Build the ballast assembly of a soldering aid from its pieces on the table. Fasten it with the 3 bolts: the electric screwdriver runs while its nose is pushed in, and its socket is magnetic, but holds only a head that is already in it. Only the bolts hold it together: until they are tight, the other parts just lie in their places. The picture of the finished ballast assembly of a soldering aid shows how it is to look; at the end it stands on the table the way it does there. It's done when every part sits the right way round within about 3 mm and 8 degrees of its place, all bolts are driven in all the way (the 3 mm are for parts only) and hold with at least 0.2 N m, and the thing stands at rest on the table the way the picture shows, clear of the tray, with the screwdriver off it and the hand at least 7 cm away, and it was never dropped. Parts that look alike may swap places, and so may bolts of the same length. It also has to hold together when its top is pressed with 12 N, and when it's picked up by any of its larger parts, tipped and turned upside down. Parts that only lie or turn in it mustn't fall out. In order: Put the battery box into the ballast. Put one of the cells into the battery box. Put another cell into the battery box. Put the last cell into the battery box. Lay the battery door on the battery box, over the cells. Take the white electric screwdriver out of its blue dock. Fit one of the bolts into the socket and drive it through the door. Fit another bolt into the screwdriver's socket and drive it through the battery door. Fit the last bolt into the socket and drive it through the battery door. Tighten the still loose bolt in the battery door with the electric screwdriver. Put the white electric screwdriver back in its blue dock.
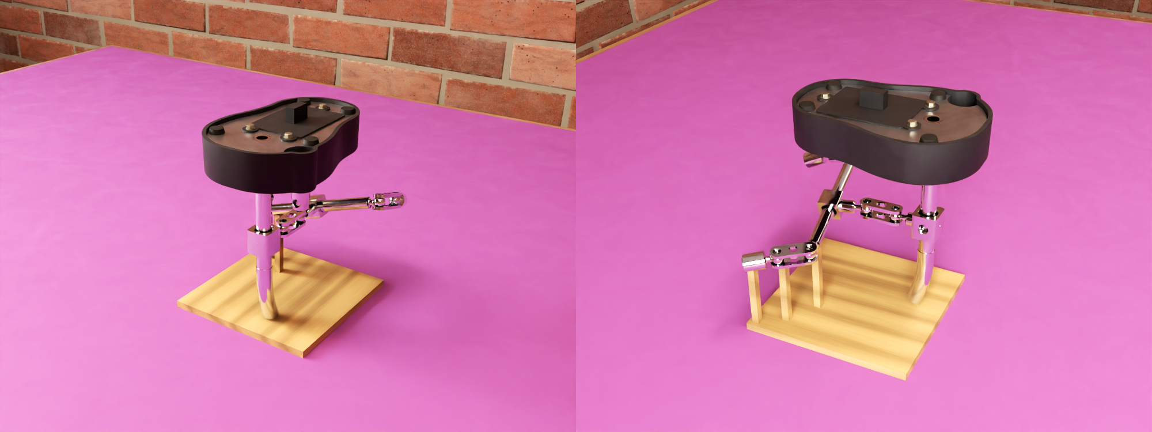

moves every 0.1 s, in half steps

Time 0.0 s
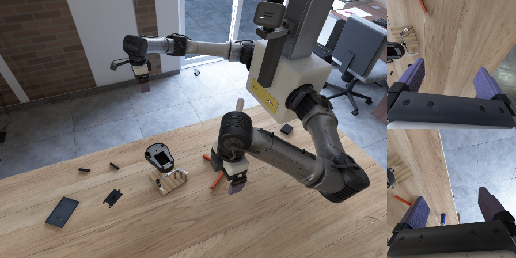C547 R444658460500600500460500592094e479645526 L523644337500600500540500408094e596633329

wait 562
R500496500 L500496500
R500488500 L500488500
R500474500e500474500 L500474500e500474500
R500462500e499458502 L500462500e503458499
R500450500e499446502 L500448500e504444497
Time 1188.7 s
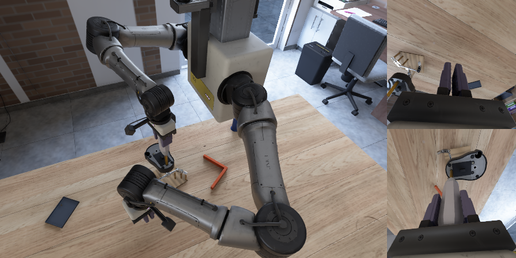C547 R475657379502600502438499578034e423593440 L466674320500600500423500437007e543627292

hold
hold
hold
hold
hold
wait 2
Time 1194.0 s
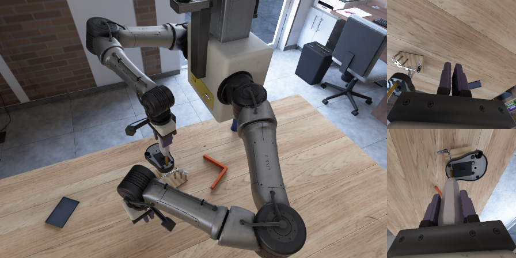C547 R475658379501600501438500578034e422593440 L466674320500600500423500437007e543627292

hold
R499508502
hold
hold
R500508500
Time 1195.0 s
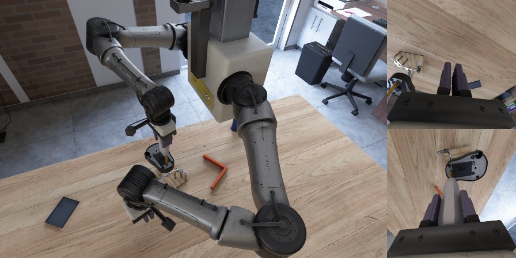C547 R475658379501600502438500578034e422594440 L466674320500600500423500437007e543627292

hold
R500508500
hold
R500508500
hold
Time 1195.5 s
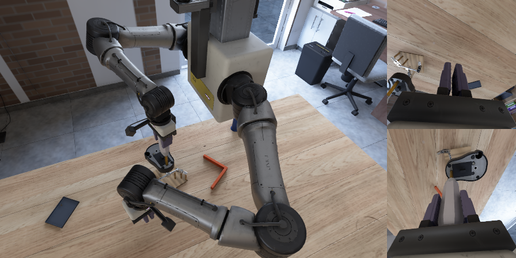C547 R475658379501600502438500578034e422594440 L466674320500600500423500437007e543627292

R500508500
hold
hold
hold
R499508502
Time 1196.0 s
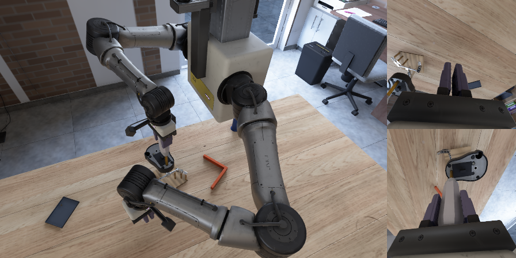C547 R475658379501600502438500578034e422594440 L466674320500600500423500437007e543627292

hold
hold
R500508500
hold
hold
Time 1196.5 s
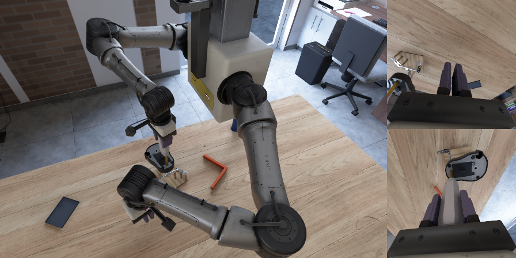C547 R475658379501600501437500578034e422594440 L466674320500600500423500437007e543627292

hold
hold
hold
hold
hold
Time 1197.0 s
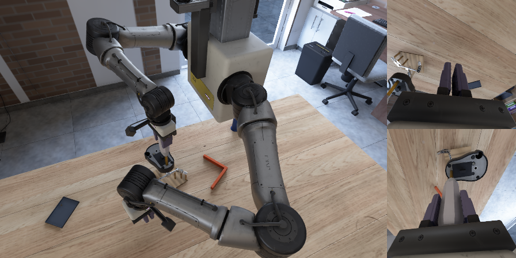C547 R475658379501600501438500578034e422594440 L466674320500600500423500437007e543627292

hold
hold
hold
hold
hold
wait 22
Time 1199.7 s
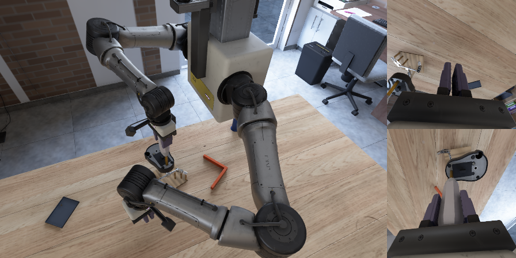C547 R475658379501600501438500578034e422594440 L466674320500600500423500437007e543627292

hold
hold
hold
hold
hold
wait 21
